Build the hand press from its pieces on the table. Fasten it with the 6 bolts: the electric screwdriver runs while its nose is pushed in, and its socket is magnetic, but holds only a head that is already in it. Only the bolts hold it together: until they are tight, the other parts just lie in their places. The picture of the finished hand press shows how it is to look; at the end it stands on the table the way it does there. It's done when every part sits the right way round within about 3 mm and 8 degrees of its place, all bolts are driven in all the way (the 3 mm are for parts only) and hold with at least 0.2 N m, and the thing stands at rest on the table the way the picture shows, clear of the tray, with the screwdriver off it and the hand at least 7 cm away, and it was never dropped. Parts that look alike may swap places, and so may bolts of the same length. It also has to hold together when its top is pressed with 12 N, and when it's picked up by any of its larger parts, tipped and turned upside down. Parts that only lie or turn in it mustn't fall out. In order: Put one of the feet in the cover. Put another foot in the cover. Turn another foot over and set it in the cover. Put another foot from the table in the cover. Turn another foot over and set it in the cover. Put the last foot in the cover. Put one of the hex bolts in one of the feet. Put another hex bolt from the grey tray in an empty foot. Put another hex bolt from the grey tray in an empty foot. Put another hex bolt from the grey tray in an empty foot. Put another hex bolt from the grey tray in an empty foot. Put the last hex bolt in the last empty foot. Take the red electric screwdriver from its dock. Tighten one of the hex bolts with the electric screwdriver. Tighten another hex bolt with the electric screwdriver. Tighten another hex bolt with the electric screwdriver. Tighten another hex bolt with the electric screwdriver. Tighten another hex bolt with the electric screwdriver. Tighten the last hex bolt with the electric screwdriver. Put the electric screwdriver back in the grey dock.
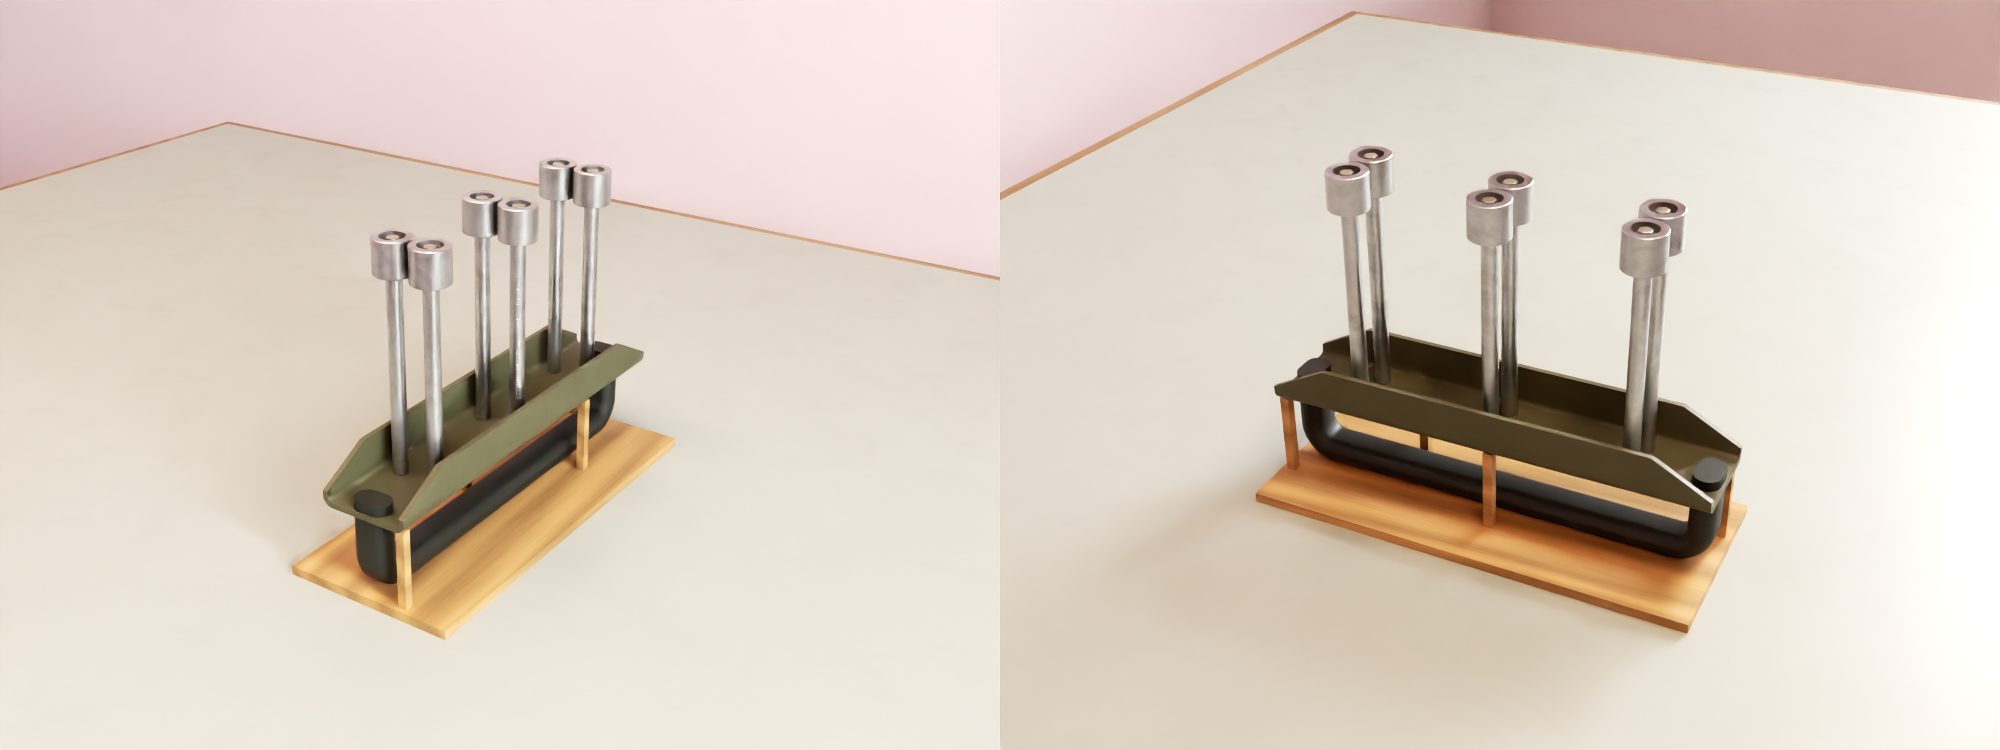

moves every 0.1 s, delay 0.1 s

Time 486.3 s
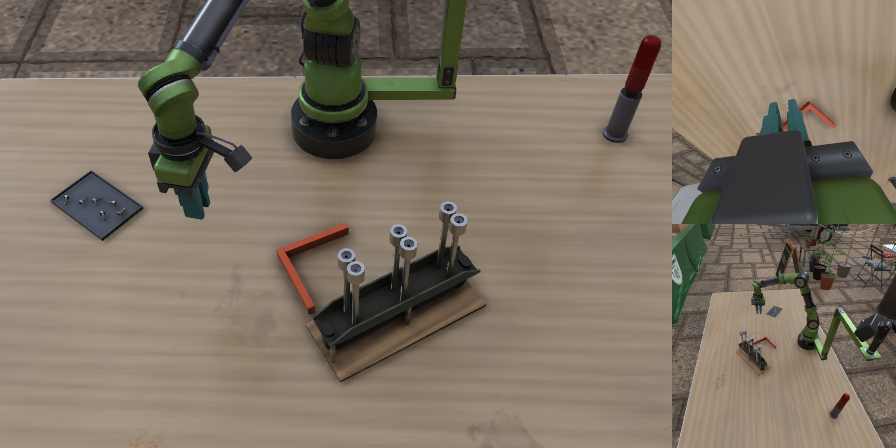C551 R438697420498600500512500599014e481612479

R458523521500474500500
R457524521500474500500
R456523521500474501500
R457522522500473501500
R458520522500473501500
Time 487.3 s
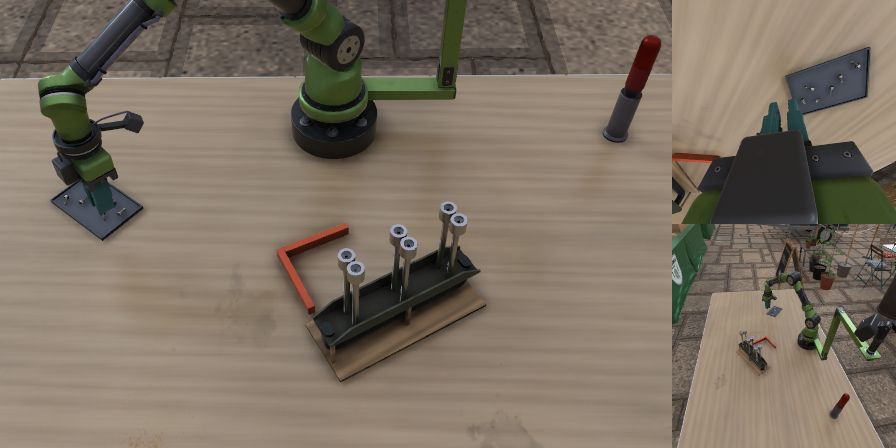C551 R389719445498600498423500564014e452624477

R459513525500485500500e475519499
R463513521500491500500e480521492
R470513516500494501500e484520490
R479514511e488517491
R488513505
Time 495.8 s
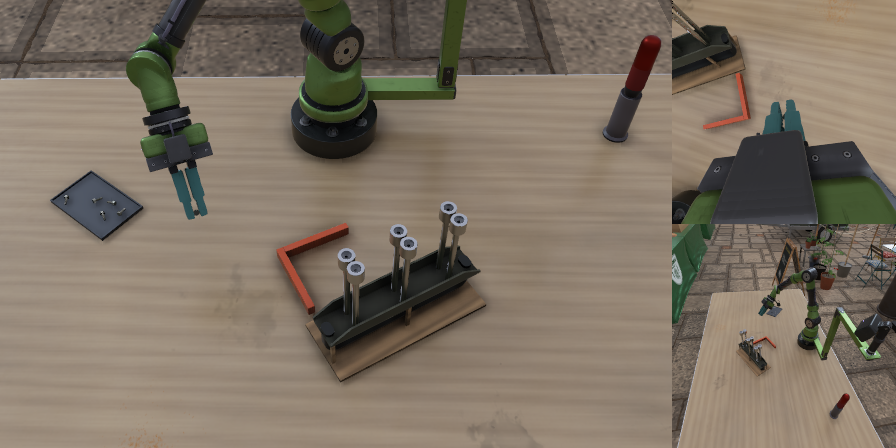C551 R446696418531572438410500456008e475609494

R542468477484479490500
R543469477485479489500
R544471476486479488500
R542473476487479487500
R541475476488479486500
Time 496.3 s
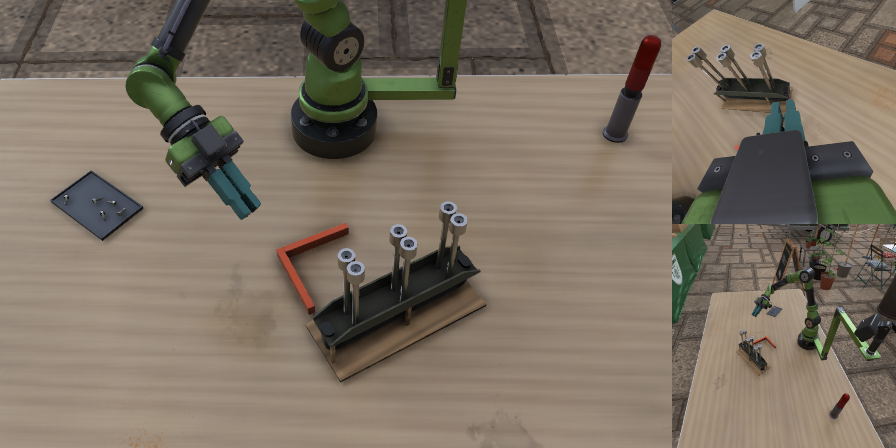C551 R469680405567545441434501425008e470611489

R542478476490480486500
R542483476492482486500
R542490475494485488500
R540496474495489491500
R536503476497493494500
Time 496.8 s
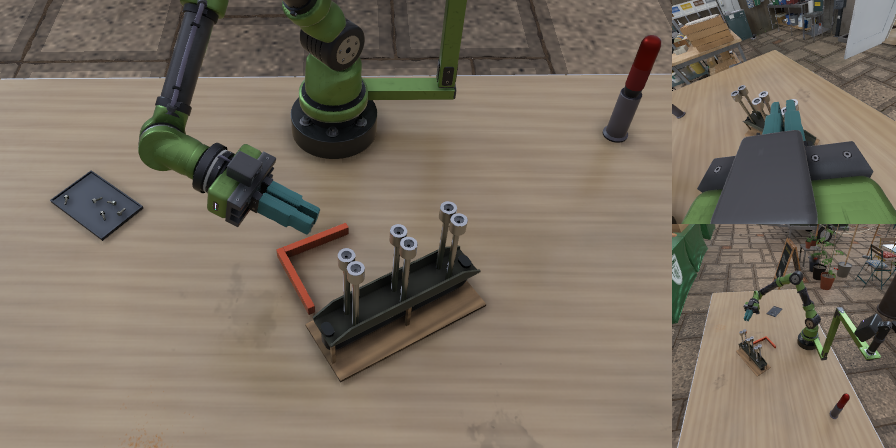C551 R492673392590520462461501408008e461620475

R529510480499496496500
R520515486
R511516492
R505511496
R503505498
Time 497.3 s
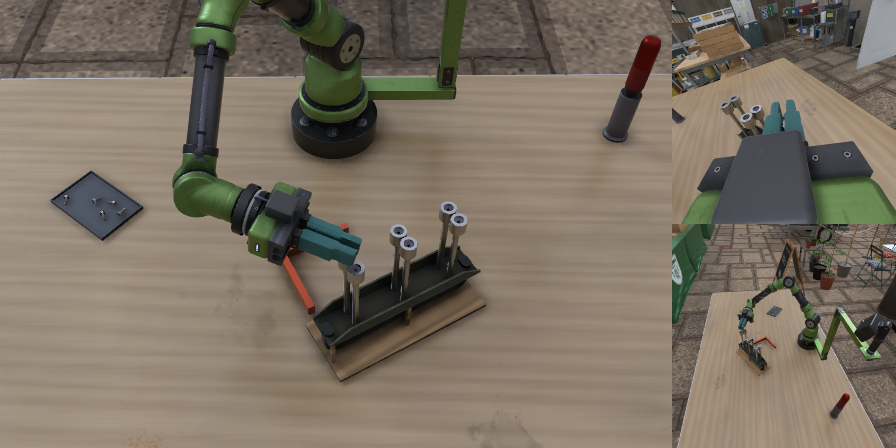C551 R502679385592516465464502407008e460625467

R501502499
hold
hold
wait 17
R500501499
R500502499
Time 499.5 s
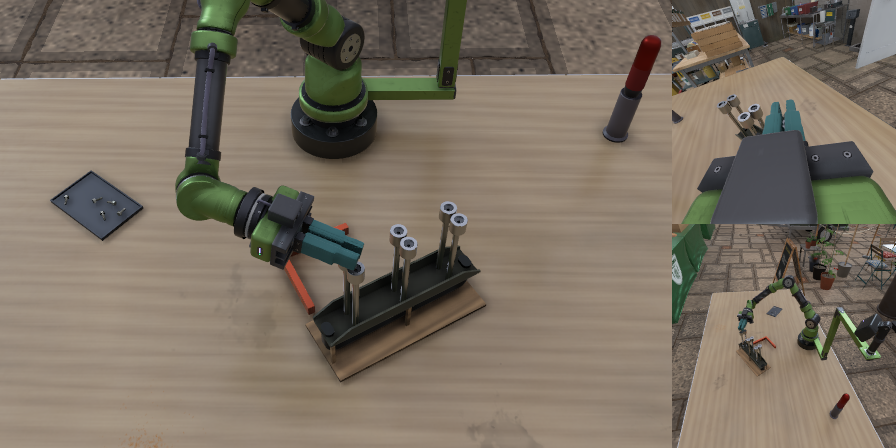C551 R502679385592516465464502407008e460625467

R500503500
R501504500
R501503500
R501502500
hold
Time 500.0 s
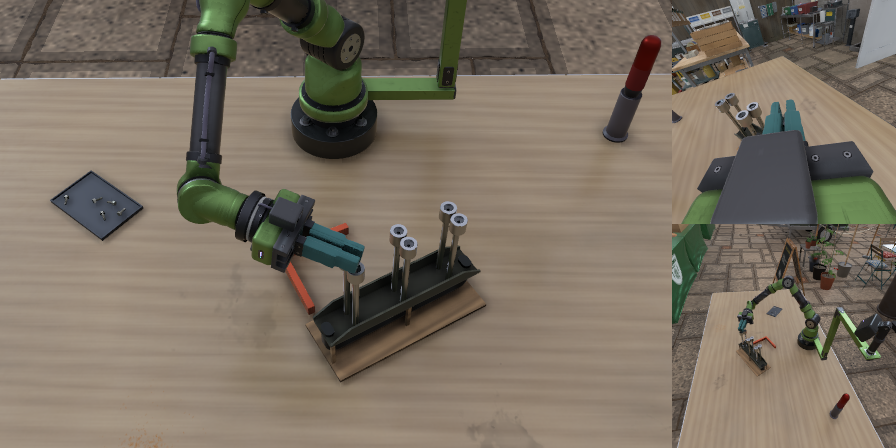C551 R502681385592516465464502407008e460626466

R500501501
hold
hold
R500501499
hold
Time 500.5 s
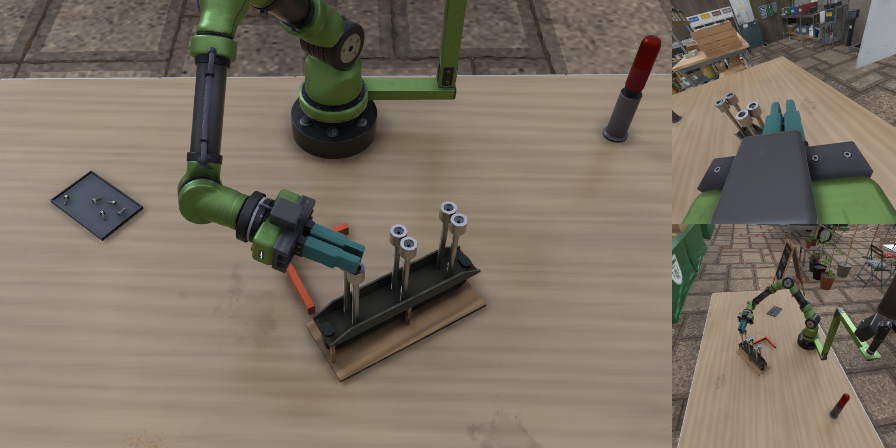C551 R502681385592516465464501407008e460626466

R500501499
R500501500
R500501500
hold
hold
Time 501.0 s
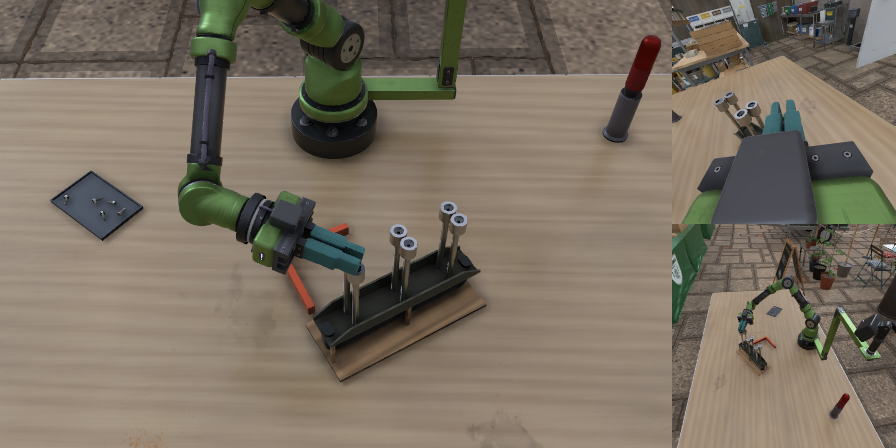C551 R502682384592516465464502407008e460626466

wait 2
R500501500
R500502501500500500514
R500501501500500500506
hold
R500500500
hold
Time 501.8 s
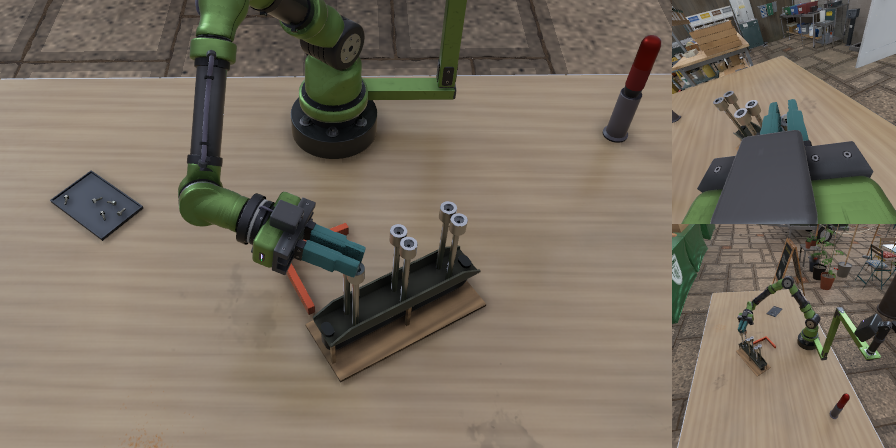C551 R502682385592516465464501407014e460626466

hold
hold
hold
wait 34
R500499500
R499497500
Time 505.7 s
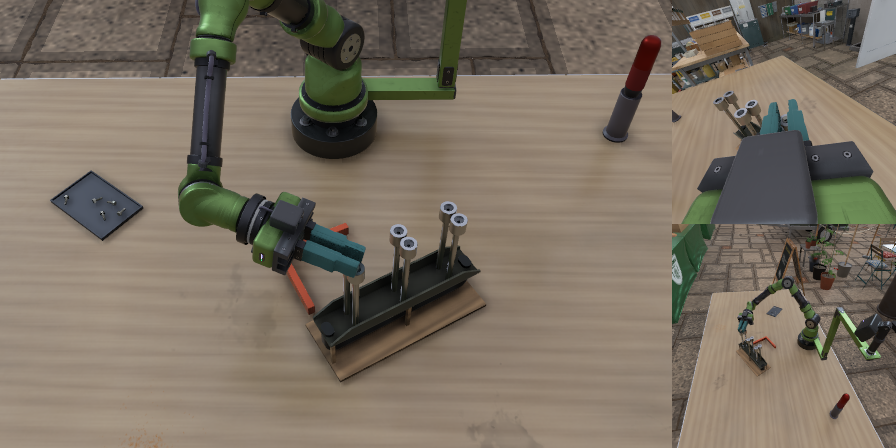C551 R502682385592516465464502407014e460626466

R499494499
R500493499
R496492502
R489490507
R476491514500503502500
